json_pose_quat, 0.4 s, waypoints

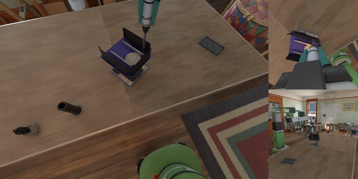R 826 5 275, 0 1 -100, -52 -85 -1, 36. Base. Head -20 68. Camera 495 176 510, 34 -13 -93, -34 -94 0
{"arm": {"position": [0.826, 0.005, 0.275], "rotation": [0.004, -0.962, 0.271, 0.001], "gripper": 0.036}, "base": [0.000, 0.000, 0.000], "head": [-0.350, 1.195]}

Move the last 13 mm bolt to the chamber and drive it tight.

{"arm": {"position": [0.828, 0.005, 0.272], "rotation": [0.003, -0.962, 0.272, 0.000], "gripper": 0.001}, "head": [-0.352, 1.194]}
